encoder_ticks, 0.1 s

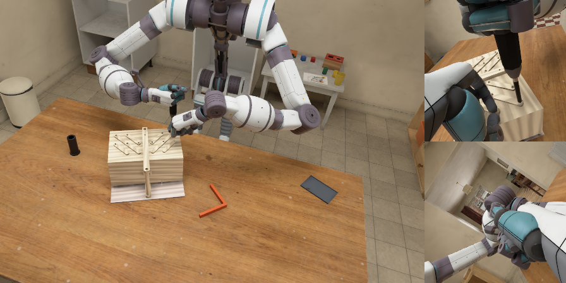R joints 45 49 -42 119 140 -54 12, 430 -17 375, -76 64 3, 64 76 1, 0, tips 70 123 96, 32 46 75, 7 44 71. L joints 58 39 -50 119 70 -72 6, 532 -3 203, -22 -13 -97, -50 87 0, 0, tips 25 -46 133, 27 -70 135, 9 -54 93. Torso joints 516. Base. Camera 1587 381 1150, -74 -17 -65, -29 95 8
2555,2610,1575,3402,3638,1435,2188,0,70,123,96,32,46,75,7,44,71,2703,2491,1484,3407,2844,1233,2119,0,25,-46,133,27,-70,135,9,-54,93,516,0,0,2048

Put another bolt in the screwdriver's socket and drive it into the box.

2554,2610,1574,3399,3634,1433,2185,0,70,123,96,32,48,74,7,47,69,2703,2491,1484,3406,2844,1233,2118,0,25,-46,133,27,-70,135,9,-54,93,516,0,0,2048
